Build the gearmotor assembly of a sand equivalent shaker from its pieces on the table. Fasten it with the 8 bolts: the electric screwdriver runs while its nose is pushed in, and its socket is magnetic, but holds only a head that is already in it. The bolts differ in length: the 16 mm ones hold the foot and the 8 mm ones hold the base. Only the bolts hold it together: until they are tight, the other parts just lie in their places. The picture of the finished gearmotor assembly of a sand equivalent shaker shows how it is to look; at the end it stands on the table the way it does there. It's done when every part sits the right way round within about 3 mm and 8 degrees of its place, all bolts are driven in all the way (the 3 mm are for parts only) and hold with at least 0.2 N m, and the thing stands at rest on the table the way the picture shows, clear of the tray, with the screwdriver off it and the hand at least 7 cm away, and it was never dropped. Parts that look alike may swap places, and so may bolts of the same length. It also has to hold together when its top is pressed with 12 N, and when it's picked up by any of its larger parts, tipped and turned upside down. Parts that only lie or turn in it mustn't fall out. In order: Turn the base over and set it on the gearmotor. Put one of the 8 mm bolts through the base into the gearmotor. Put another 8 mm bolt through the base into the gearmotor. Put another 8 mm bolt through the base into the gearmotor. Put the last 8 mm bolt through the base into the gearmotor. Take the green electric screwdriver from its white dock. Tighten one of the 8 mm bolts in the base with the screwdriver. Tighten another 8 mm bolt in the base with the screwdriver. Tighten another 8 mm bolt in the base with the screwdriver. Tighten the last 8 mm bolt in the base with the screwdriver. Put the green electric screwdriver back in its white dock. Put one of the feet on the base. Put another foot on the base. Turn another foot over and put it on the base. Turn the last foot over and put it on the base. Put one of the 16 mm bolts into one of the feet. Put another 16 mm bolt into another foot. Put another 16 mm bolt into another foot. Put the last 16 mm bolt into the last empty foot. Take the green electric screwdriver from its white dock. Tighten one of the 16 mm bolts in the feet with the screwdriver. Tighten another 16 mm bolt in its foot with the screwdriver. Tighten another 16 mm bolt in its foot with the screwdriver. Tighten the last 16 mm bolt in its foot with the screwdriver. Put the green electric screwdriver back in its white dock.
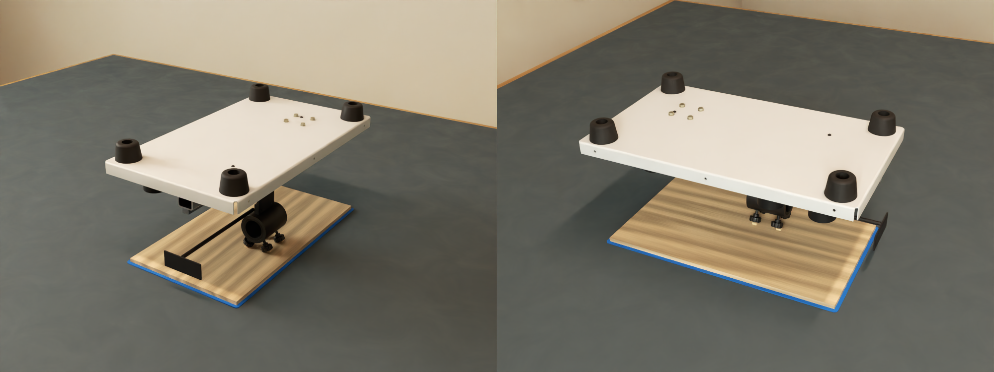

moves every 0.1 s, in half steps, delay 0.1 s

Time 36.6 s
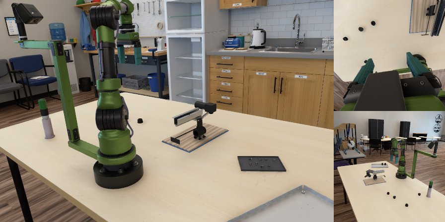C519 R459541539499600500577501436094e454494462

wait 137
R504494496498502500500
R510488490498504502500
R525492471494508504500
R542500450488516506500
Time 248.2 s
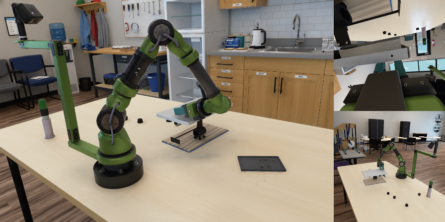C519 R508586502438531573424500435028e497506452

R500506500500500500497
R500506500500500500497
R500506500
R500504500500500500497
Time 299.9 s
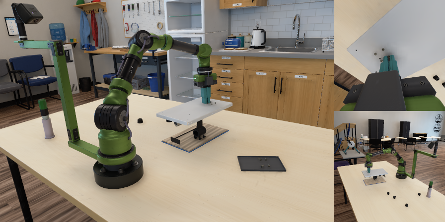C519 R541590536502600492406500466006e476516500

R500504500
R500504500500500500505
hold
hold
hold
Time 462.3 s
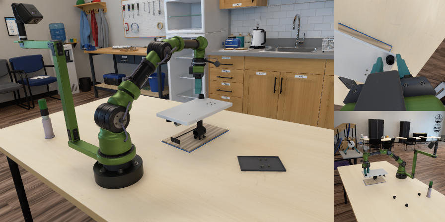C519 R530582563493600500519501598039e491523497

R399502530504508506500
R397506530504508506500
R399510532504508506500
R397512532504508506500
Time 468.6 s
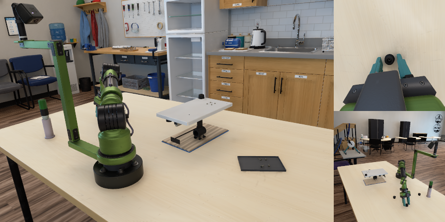C519 R399622606471593524564500577042e439546522

hold
hold
hold
R500500500500500500496
hold
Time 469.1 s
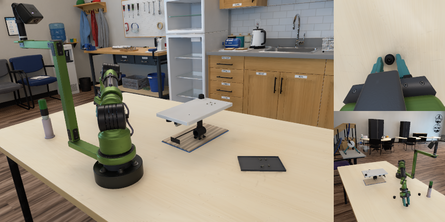C519 R398622606471593524564500577034e439546522

R500500500500500500496
hold
R500498500500500500496
hold
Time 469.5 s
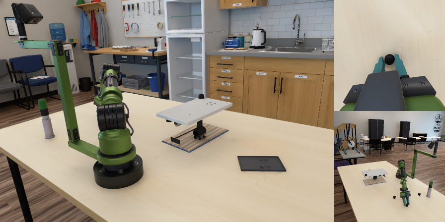C519 R398622606471593524564500577028e439546522

R500500500500500500496
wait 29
R500492500
R502480500
R516466493
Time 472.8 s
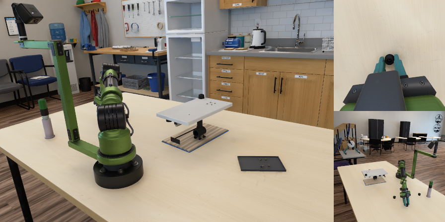C519 R398621606471593524564500577027e439544521

R534454487500502500500
R553448476
R573452467498502500500e541426466
R585458463498504500500
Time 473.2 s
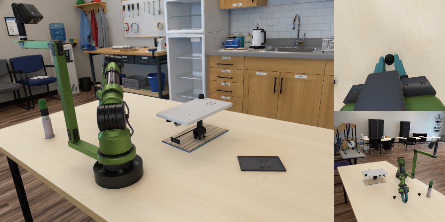C519 R408611602472593525565500576027e447531516

R589462461
R589464459498502498500
R589466459498504498500
R589470461
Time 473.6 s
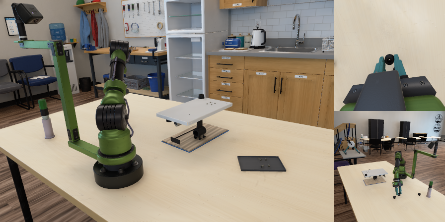C519 R427603593473593525567499574027e457518506

R591472461500502500500
R591472461500502500500
R589474461
R589476461498502500500
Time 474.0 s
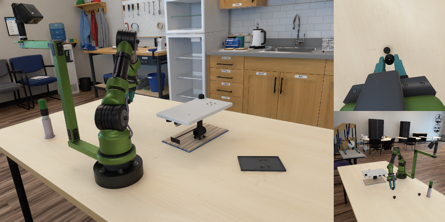C519 R447596585473593526568499573027e466511497

R591476461
R591476459500502500500
R591476459
R589478459
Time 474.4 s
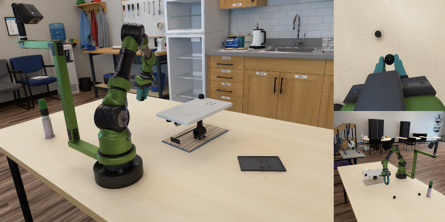C519 R467591576473593527570499572027e473506488

R591482461500502500500
R593482463
R593484461
R593486461
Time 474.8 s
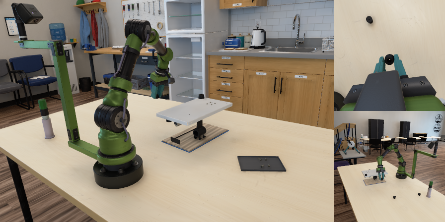C519 R487586567474592527570499571027e479505482

R593486461500502500500
R593488461
R593490463500502500500
R595490462500502500500
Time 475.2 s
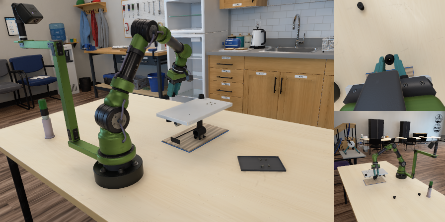C519 R508583558474592528571499571027e485506478

R595490460500504500500
R595490460
R595490460498504498500
R593492461498504498500
